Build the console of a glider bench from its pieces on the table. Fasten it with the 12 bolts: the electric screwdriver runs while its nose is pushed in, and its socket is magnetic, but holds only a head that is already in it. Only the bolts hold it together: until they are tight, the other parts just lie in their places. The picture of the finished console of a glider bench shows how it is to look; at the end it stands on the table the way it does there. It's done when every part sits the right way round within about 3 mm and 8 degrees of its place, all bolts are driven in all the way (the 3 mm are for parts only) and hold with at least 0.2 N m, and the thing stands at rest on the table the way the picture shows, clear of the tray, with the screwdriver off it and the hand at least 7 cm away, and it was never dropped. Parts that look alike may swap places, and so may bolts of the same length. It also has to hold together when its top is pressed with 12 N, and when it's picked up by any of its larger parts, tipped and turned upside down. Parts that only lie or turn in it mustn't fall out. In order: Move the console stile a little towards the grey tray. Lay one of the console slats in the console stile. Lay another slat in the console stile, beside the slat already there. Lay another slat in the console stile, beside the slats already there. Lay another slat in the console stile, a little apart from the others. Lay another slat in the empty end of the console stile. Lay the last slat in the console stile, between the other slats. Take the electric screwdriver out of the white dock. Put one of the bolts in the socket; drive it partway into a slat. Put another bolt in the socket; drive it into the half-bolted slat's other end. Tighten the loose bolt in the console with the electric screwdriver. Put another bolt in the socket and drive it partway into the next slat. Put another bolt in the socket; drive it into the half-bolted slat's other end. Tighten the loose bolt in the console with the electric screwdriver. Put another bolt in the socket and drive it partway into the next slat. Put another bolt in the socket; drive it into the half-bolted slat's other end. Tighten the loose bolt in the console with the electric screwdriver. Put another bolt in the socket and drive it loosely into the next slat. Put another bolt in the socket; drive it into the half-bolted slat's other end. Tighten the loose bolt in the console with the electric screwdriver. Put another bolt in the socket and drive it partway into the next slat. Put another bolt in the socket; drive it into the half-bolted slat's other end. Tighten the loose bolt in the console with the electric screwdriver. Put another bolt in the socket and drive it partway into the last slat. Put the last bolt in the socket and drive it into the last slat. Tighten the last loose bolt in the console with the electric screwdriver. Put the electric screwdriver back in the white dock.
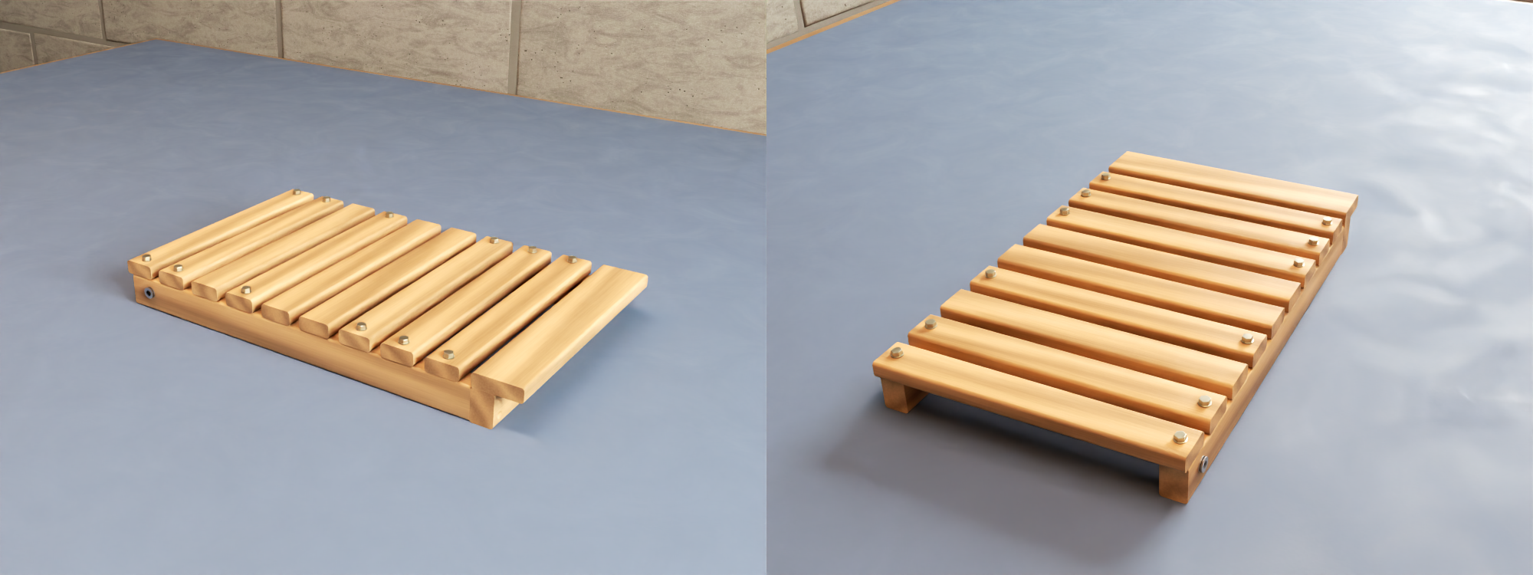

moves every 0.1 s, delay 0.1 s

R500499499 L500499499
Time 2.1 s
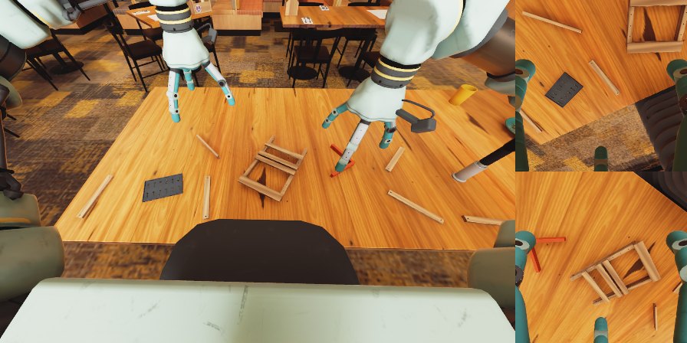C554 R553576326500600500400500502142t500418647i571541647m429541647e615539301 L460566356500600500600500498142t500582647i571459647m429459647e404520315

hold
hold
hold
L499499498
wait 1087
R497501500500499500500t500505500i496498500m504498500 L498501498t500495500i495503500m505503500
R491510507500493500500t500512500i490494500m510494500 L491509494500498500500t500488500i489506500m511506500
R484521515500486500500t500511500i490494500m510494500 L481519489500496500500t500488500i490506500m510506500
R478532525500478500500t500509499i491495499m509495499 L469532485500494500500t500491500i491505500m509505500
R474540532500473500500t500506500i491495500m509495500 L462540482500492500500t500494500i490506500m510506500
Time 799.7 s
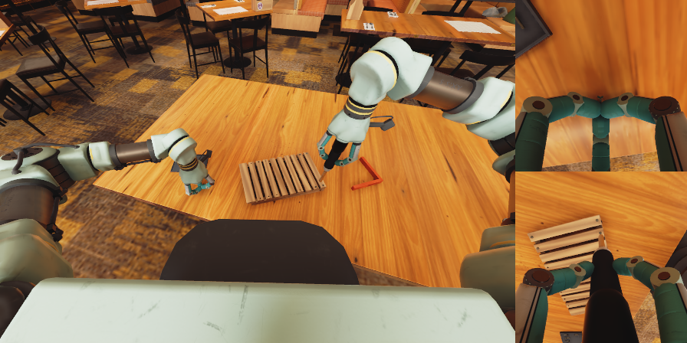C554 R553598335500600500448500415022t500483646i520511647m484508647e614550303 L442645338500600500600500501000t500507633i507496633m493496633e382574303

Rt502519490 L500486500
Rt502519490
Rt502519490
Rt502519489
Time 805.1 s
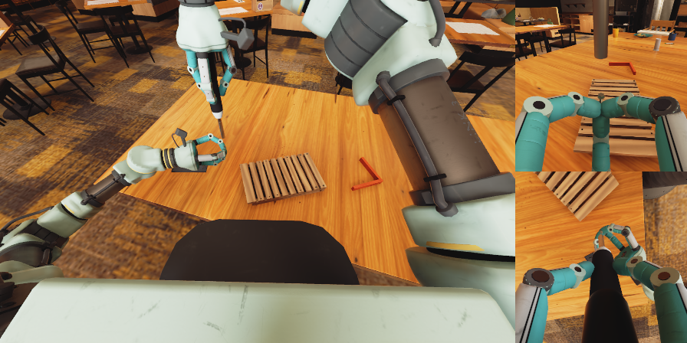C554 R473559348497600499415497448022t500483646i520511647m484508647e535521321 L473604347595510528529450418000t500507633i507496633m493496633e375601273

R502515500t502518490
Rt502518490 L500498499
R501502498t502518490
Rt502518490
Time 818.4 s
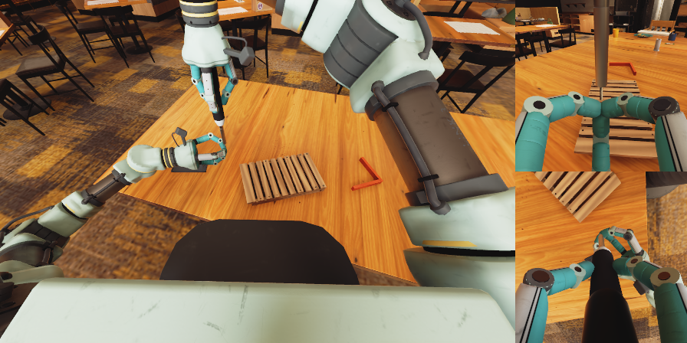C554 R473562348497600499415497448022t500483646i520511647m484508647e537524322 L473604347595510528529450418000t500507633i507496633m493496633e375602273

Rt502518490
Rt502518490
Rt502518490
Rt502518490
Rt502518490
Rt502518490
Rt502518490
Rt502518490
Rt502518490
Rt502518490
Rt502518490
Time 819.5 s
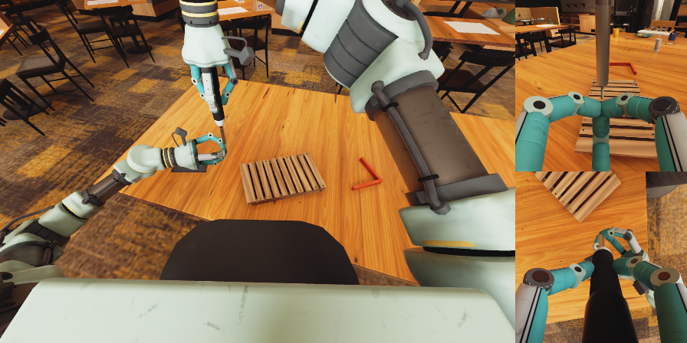C554 R473562348497600499415497448022t500483646i520511647m484508647e537524322 L473604347595510528529450418000t500507633i507496633m493496633e375602273

Rt502518490
Rt502518490
Rt502518490
Rt502518490
Rt502518490m525491485
Rt502518490
Rt502518490i471484481
Rt502517490i472484481
Rt502517490
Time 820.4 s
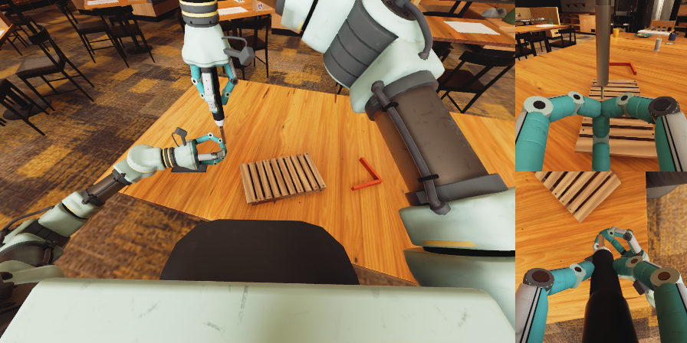C554 R473562348497600499415497448022t500483646i520511647m484508647e537524322 L473604347595510528529450418000t500507633i507496633m493496633e375602273

Rt502517491
Rt502517491i471484481
Rt502517491
Rt502517491m525490485
Rt502517491
Rt502517491
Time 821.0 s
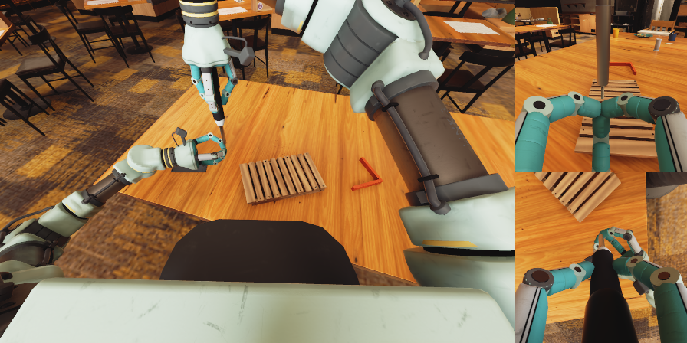C554 R473562348497600499415497448022t500483646i520511647m484508647e537524322 L473604347595510528529450418000t500507633i507496633m493496633e375602273

Rt502517491
Rt502517491
Rt502517491
Rt502517491
Rt502517491
Rt502517491
Rt502517491
Rt502517491
Rt502517491
Rt502517491
Rt502517491
Rt502517491
Rt502517491
Rt502517491
Rt502517491
Rt502517491m525489485
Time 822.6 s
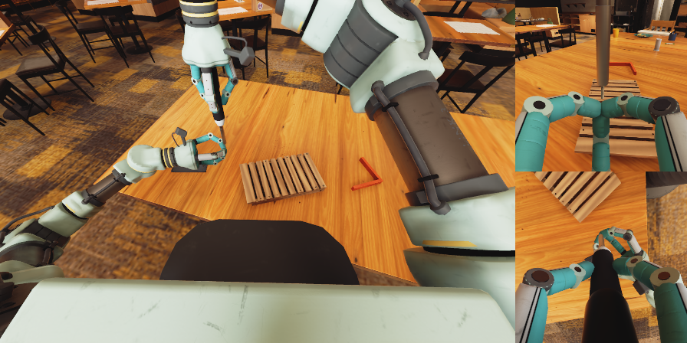C554 R473562348497600499415497448022t500483646i520511647m484508647e537524322 L473604347595510528529450418000t500507633i507496633m493496633e375602273

Rt502517491
Rt502517491
Rt502517491
Rt502517491
Rt502517491
Rt502517491
Rt502517491
Rt502517491
Rt502517491
Rt502517491
Rt502517491
Rt502517491
Rt502517491
Rt502517491
Rt502517491
Rt502517491
Rt502517491
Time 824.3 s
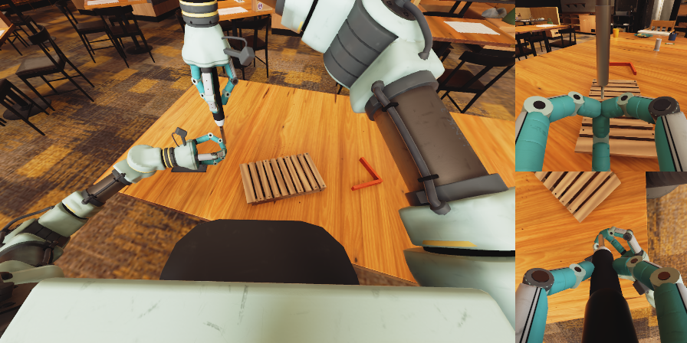C554 R473562348497600499415497448022t500483646i520511647m484508647e537524322 L473604347595510528529450418000t500507633i507496633m493496633e375602273

Rt502517491
Rt502517491i471485481
Rt502517491
Rt502517491
Rt502517491i470484480
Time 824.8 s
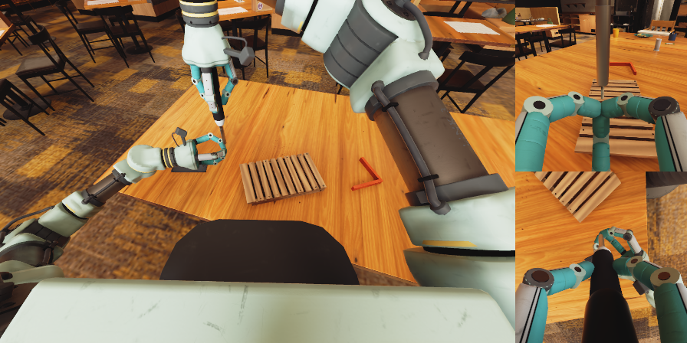C554 R473562348497600499415497448022t500483646i520511647m484508647e537524322 L473604347595510528529450418000t500507633i507496633m493496633e375602273

Rt502517491
Rt502517491i471484481
Rt502517491
Rt502517491
Rt502517491i471484480
Rt502517491
Rt502517491
Rt502517491
Rt502517491i471484481
Rt502517491
Rt502517491
Rt502517491
Rt502517491
Rt502517491
Rt502517491
Rt502517491
Rt502517491
Rt502517491
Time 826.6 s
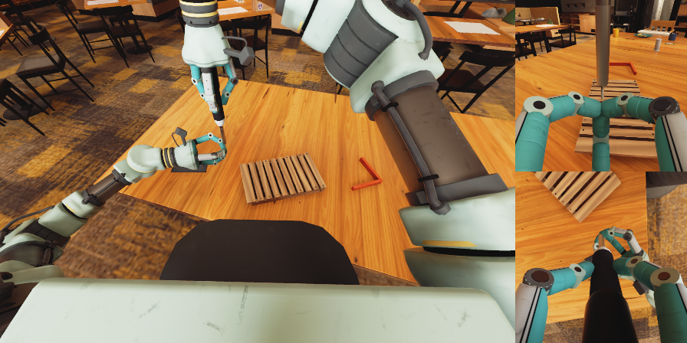C554 R473562348497600499415497448022t500483646i520511647m484508647e537524322 L473604347595510528529450418000t500507633i507496633m493496633e375602273

Rt502517491
Rt502517491
Rt502517491
Rt502517491
Rt502517491m525490484
Rt502517491
Rt502517491
Rt502517491
Rt502517491
Rt502517491
Rt502517491
Rt502517491
Rt502517491
Rt502517491
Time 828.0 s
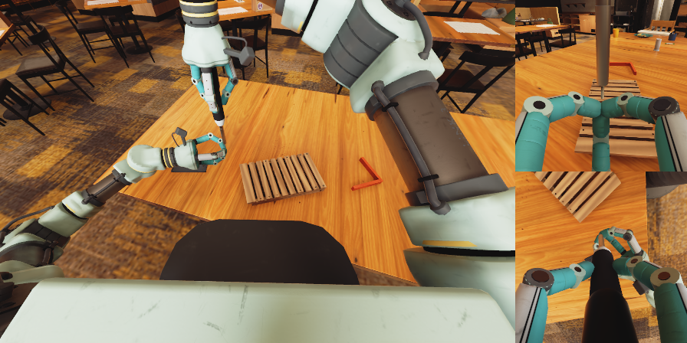C554 R473562348497600499415497448022t500483646i520511647m484508647e537524322 L473604347595510528529450418000t500507633i507496633m493496633e375602273

Rt502517491
Rt502517491
Rt502517491
Rt502517491
Rt502517491
Rt502517491
Rt502517491
Rt502517491
Rt502517491
Rt502517491
Rt502517491
Rt502517491
R502498498t502517491 L500498498
R511496496500498500500t502517491 L493502497t500500499i499501499m501501499
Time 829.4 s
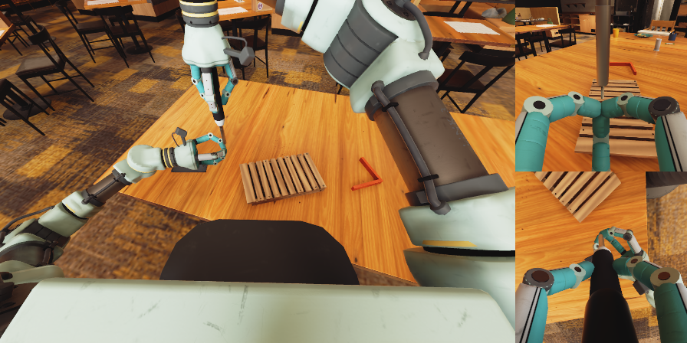C554 R473562348497600499415497448022t500483646i520511647m484508647e537524322 L472604347595509528529450418000t500507633i507496633m493496633e375602273

R524495493500496500500t502517491 L482506495500500501500t500503499i502499499m498499499
R539498491500492500500t502517491 L469511501496497510500t500506500i504497500m496498500
R550505489500489500500t502517491 L459513511490493522500t500506500i505497500m495497500
R559511487500488500500t502517491 L454516521485489533500
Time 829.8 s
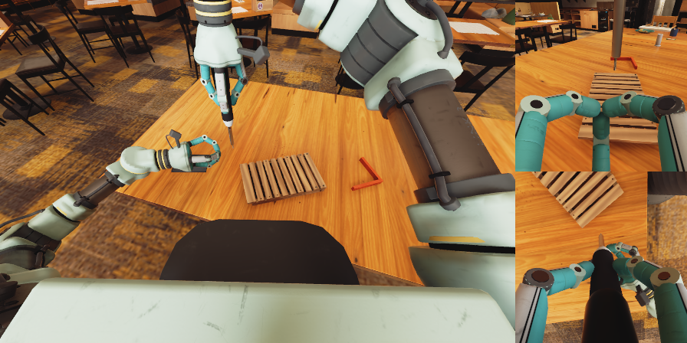C554 R485563345497600499420497440022t500483646i520511647m484508647e548525324 L462609349592525531539450423010t500513633i511494632m489494633e371596271

R563515485500487500500t502517491 L453519527483486539500m498499500
R565516483500487500500t502517491 L453522529482485541500
R565517483499487500500t502517491 L453522530483484540500
R564516482499487500500t502517491e562519491 L458520526482478531500
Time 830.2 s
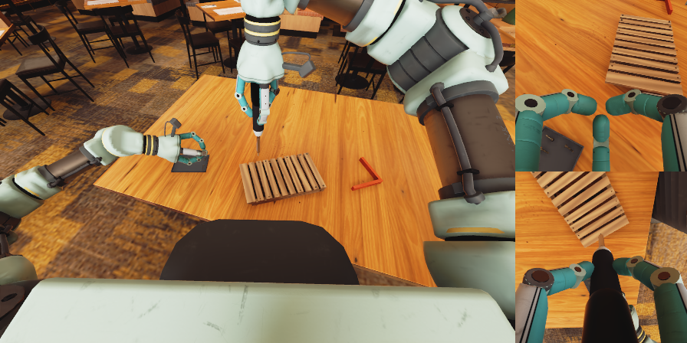C554 R504568341497600499428497430022t500483646i520511647m484508647e570530323 L448617357570563534567459438012t500514632i512493633m488493633e366577279

R563516482499487500500t502517491 L467518521482471520500
R562516483500486500500t502517491 L475517515483463511500
R561517483500487500500t502517491 L480517512483458506500
R555520486500488500500t502517491 L480516512484456504500
